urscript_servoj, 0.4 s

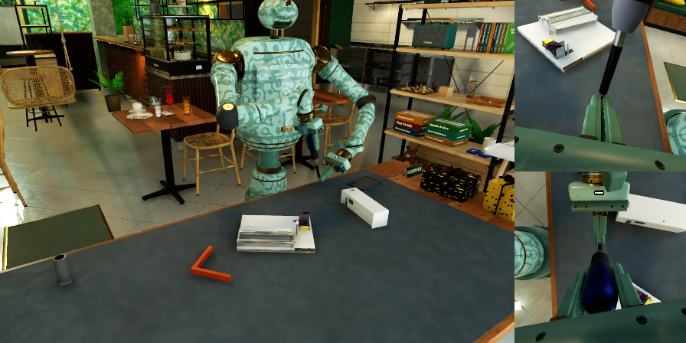R joints 63 27 -76 117 100 -102 13, 349 -15 1032, 0 29 -96, 97 22 7, 35. L joints 41 42 -83 94 120 -32 110, 347 46 878, 1 -84 -55, -100 -1 0, 2. Torso joints 443. Base. Camera 1427 -906 1505, -79 47 -39, 51 86 0
servoj([1.1077, 0.4677, -1.3249, 2.0444, 1.7420, -1.7766, 0.2351]) # right
rq_move(175) # right
servoj([0.7086, 0.7320, -1.4444, 1.6437, 2.0861, -0.5632, 1.9122]) # left
rq_move(251) # left
set_torso([0.443])
set_base([0.000, 0.000, 0.0000])

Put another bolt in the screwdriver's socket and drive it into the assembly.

servoj([1.1088, 0.4687, -1.3240, 2.0463, 1.7436, -1.7764, 0.2358]) # right
rq_move(199) # right
servoj([0.7182, 0.7346, -1.4512, 1.6554, 2.0767, -0.5584, 1.9290]) # left
rq_move(255) # left
